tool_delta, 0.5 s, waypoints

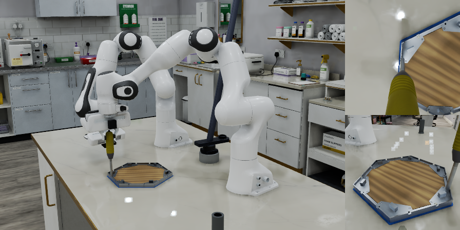R -306 601 1950, 62 26 -74, -77 0 -64, 2. L -289 507 1741, 0 100 0, 85 0 53, 34. Camera 707, 0 23 97, 100 2 0

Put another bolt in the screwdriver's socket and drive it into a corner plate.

R500500500500499499499 L500500501500500499493
